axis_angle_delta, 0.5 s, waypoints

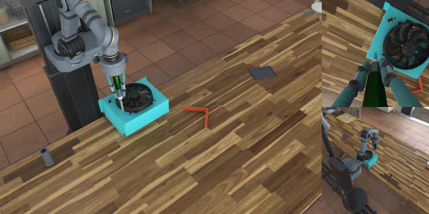R 530 32 297, 1 0 -100, -93 38 -1, 28. Base. Camera 1435 -365 1205, -57 39 -72, 60 80 -4

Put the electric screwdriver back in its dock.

position: -4.0 -18.3 -0.7; rotation: -0.31 0.94 -0.13 0.3; gripper: 0.1
base: 0.0 0.0 0.0
